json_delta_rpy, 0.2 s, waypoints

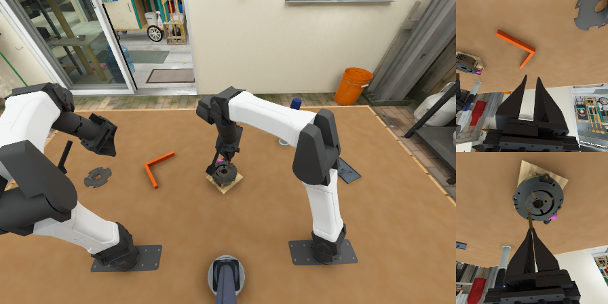R 343 -19 880, 28 -14 -95, 30 95 -5, 4. L 341 380 930, 38 -32 -87, 63 78 0, 20. Camera -82 -2 1403, 66 -2 -75, -3 -100 0

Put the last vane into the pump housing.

{"right": {"position": {"x": 15.8, "y": 15.1, "z": -2.6}, "rotation": {"roll": 2.8, "pitch": 3.8, "yaw": 9.5}, "grip": 0.00}, "left": {"position": {"x": -0.1, "y": -0.2, "z": -0.1}, "rotation": {"roll": 0.0, "pitch": -0.1, "yaw": 0.0}}}
